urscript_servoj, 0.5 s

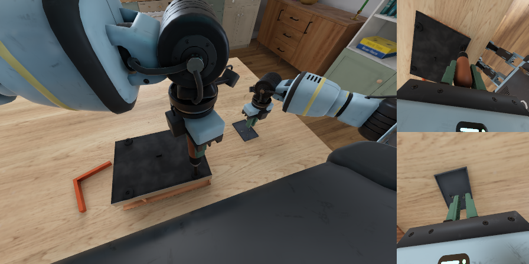R joints 88 59 -74 91 -104 82 -152, 512 -388 43, 0 0 -100, 6 -100 0, 14. L joints 129 2 -85 104 -75 92 23, 344 -70 278, 0 0 -100, -98 -17 0, 32. Torso joints 414. Base. Head -18 53. Camera 180 -23 553, 57 -19 -80, -32 -95 0
servoj([1.5306, 1.0267, -1.2882, 1.5919, -1.8181, 1.4335, -2.6548]) # right
rq_move(224) # right
servoj([2.2598, 0.0401, -1.4806, 1.8198, -1.3131, 1.6080, 0.4043]) # left
rq_move(181) # left
set_torso([0.414])
set_base([0.000, 0.000, 0.0000])
set_head([-0.3206, 0.9243])

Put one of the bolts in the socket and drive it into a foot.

servoj([1.5311, 1.0262, -1.2880, 1.5907, -1.8179, 1.4339, -2.6554]) # right
servoj([2.2536, 0.0408, -1.4873, 1.8242, -1.3209, 1.6015, 0.4057]) # left
rq_move(255) # left
set_head([-0.3178, 0.9248])
